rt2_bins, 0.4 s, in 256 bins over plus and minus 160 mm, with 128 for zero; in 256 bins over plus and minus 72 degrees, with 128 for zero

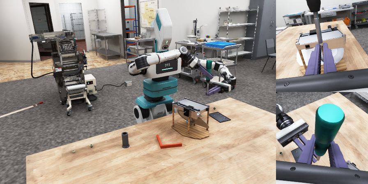R 493 121 346, 55 54 -64, 71 -71 0, 30. L 479 120 216, 9 -98 -16, -100 -9 0, 7. Base. Camera 1533 -942 768, -85 41 -34, 45 89 -5

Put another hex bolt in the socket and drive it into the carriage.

0 128 128 143 128 128 128 255 128 128 128 128 128 128 238 128 128 128
